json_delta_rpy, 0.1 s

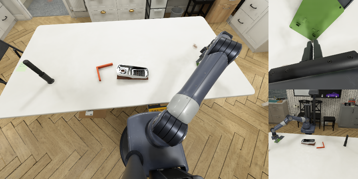R 557 -425 25, 13 11 -99, -64 77 0, 6. Base. Camera 5 146 676, 46 -4 -88, -10 -100 0

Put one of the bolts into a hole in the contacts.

{"arm": {"position": {"x": 0.5, "y": -0.2, "z": -0.1}, "rotation": {"roll": -0.4, "pitch": 0.6, "yaw": 0.0}, "grip": 0.04}}
